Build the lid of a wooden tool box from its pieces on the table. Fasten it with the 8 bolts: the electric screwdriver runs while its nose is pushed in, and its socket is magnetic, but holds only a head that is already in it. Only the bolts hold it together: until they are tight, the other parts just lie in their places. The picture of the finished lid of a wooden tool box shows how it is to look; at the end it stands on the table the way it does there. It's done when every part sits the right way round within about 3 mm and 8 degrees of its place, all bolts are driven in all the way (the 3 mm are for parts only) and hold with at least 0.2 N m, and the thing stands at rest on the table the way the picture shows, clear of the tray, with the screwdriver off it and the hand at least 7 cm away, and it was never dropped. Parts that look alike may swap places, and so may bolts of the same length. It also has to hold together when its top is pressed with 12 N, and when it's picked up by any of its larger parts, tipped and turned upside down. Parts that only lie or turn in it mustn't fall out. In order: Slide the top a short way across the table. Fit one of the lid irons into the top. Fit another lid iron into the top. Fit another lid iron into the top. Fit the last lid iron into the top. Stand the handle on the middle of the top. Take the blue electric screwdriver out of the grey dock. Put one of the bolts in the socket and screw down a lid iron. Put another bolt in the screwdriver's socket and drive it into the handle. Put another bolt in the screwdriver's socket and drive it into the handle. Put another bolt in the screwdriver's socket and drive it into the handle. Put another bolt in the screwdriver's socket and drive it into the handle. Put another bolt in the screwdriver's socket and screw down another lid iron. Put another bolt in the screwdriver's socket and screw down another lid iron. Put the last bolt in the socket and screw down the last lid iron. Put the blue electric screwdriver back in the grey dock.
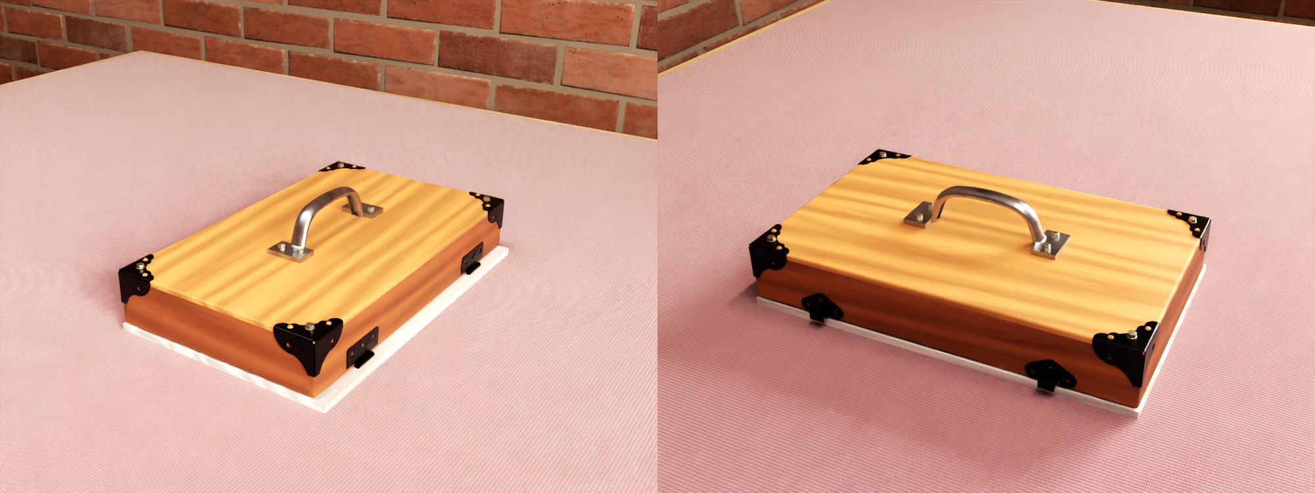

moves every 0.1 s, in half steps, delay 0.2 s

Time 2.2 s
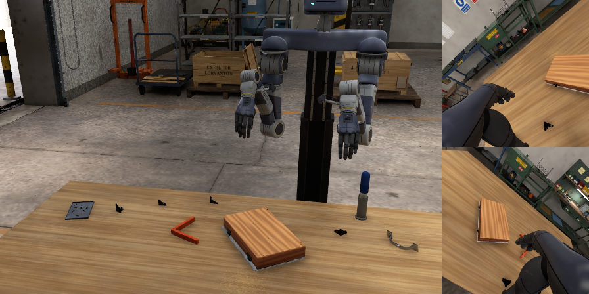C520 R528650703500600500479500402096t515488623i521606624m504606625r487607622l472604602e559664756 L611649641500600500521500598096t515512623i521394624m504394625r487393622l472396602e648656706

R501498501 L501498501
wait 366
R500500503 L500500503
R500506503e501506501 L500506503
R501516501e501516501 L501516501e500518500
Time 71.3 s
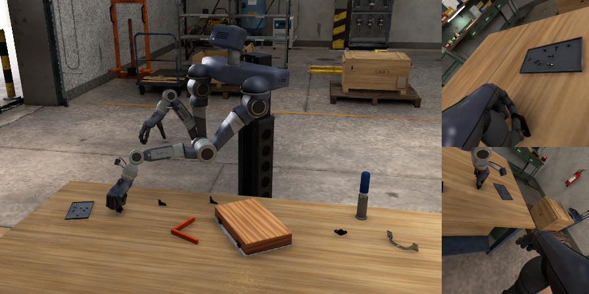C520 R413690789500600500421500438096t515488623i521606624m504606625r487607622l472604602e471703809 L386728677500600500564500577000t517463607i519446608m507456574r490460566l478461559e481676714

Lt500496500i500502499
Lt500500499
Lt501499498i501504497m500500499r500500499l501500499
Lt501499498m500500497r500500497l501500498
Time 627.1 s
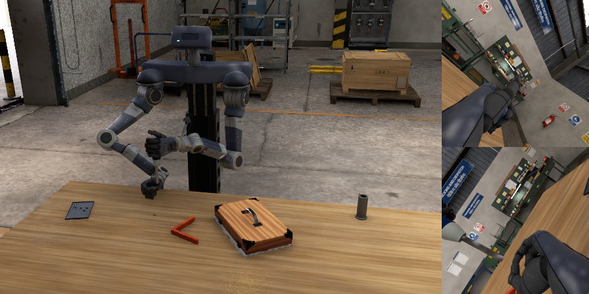C520 R432703671556488418417500444000t518540607i519550607m506545562r490543556l478542551e365675750 L418649673401488504503511599000t564404579i521460576m505462576r489464574l471454576e511702748

B499489549
B499487559
B498486564
B498486564
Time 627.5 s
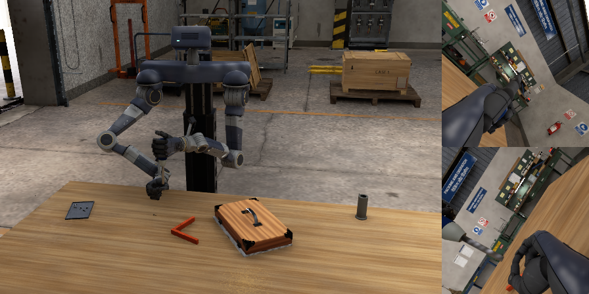C520 R442703669565488425424500435000t518540607i519550607m506545562r490543556l478542551e367675738 L429649669401488493491511599000t564404579i521460576m505462576r489464574l471454576e512702756

B499487558
B499489547
B499493533
B500497516
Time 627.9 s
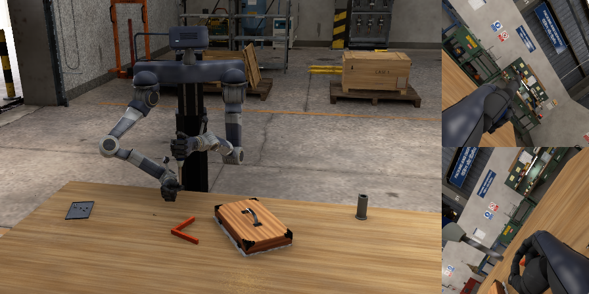C520 R460703668577488438437500422000t518540607i519550607m506545562r490543556l478542551e373675723 L447649665404488475473511596000t564404579i521460576m505462576r489464574l471454576e513702765

B500502491
hold
hold
hold
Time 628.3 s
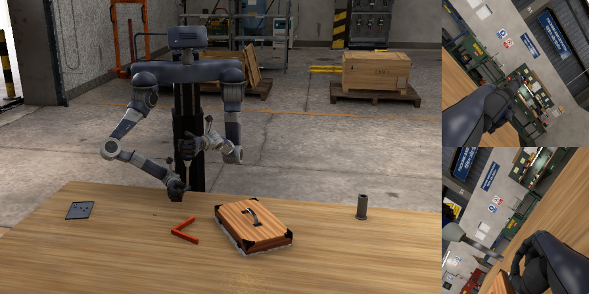C520 R462703668579488439439500421000t518540607i519550608m506545562r490543556l478542551e373675723 L449649665405488473472511595000t564404579i521460576m505462576r489464574l471454576e513702766

hold
hold
hold
hold
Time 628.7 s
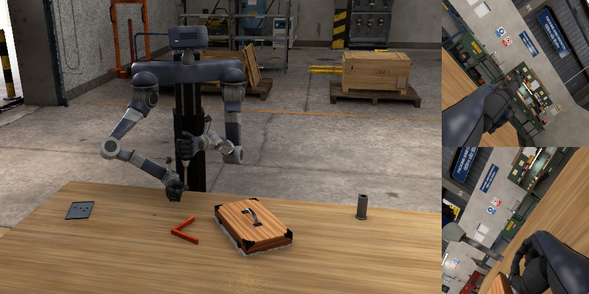C520 R462703668579488439439500421000t518540607i519550608m506545562r490543556l478542551e373675722 L449649665405488473471511595000t564404579i521460576m505462576r489464574l471454576e513702766

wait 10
B501502493
B501504483
B500506476
B500506473
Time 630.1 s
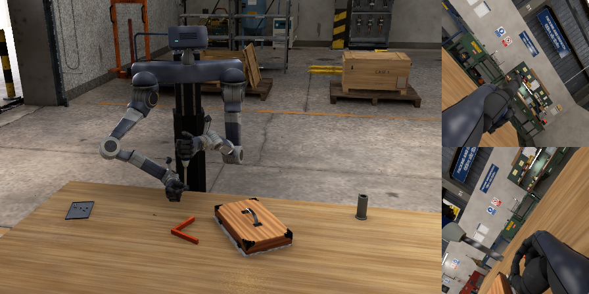C520 R460703668578488438438500422000t518540607i519550608m506545562r490543556l478542551e373675724 L447649665404488474473511596000t564404579i521460576m505462576r489464574l471454576e513702764

B501507470
B502507468
B502507467
B502507468
